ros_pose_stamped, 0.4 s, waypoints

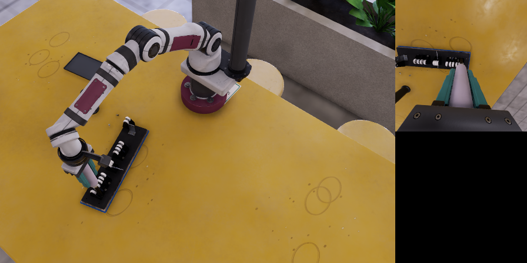R 520 -5 917, -1 0 -100, 96 28 -1, 29. Camera 673 495 1875, -41 -32 -85, -62 79 0
pose: {position: {x: 0.5201, y: -0.0047, z: 0.9170}, orientation: {x: -0.598, y: -0.801, z: 0.003, w: 0.003}}
gripper: {position: 0.0294}

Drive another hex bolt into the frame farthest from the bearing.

pose: {position: {x: 0.5201, y: -0.0047, z: 0.9121}, orientation: {x: -0.598, y: -0.801, z: 0.003, w: 0.003}}
gripper: {position: 0.0000}
